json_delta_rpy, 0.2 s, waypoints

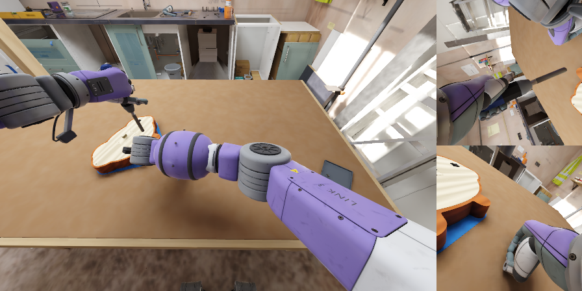R 519 164 755, 0 0 -100, 94 -34 0, 0, tips 18 38 105, 19 52 107, 6 44 67, -10 41 60. L 587 278 1037, 88 33 -34, -35 94 0, 0, tips 63 -97 79, 21 -37 82, 5 -33 71, -11 -31 64. Base. Head 0 50. Camera 180 0 1252, 64 0 -77, 0 -100 0

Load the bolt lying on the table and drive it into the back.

{"right": {"position": {"x": -0.1, "y": 0.5, "z": 0.4}, "thumb": {"thumb_x": 0.0, "thumb_y": 1.7, "thumb_z": -0.8}, "index": {"index_x": -0.2, "index_y": -1.1, "index_z": -0.9}, "middle": {"middle_x": -0.1, "middle_y": 0.0, "middle_z": -0.1}, "ring": {"ring_x": 0.0, "ring_y": -0.2, "ring_z": 0.3}}, "left": {"position": {"x": 0.4, "y": -0.5, "z": 0.5}, "rotation": {"roll": -0.1, "pitch": 0.2, "yaw": 0.0}, "thumb": {"thumb_x": 0.8, "thumb_y": 1.0, "thumb_z": 0.6}, "index": {"index_x": 0.2, "index_y": -0.2, "index_z": -5.8}, "middle": {"middle_x": -0.1, "middle_y": -2.6, "middle_z": -5.0}, "ring": {"ring_x": -0.2, "ring_y": -2.1, "ring_z": -3.7}}, "base": {"forward": 0.0, "left": -0.5, "turn_left": 0.0}}
